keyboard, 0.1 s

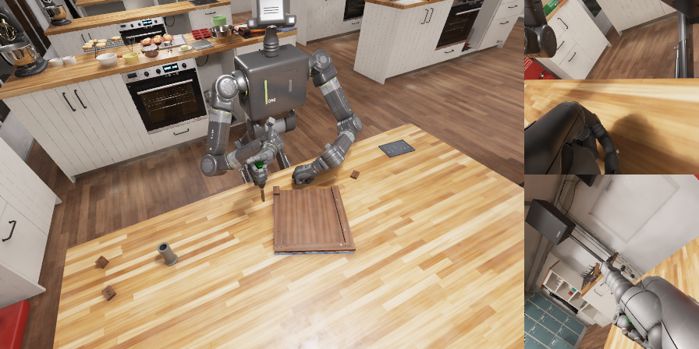R -19 541 550, 40 -2 -92, -92 -5 -40, 0, tips 66 95 80, 22 42 73, 5 40 72, -11 37 70, -28 42 74. L 120 841 807, -8 100 2, 96 8 -25, 0, tips 18 -39 105, 19 -53 107, 6 -44 67, -10 -42 60, -21 -40 54. Base. Camera 850, -5 69 72, 100 7 0

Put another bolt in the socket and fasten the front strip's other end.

L> a1 r3 thumb 0 -1 -1 index 0 0 -1 middle 0 0 -1
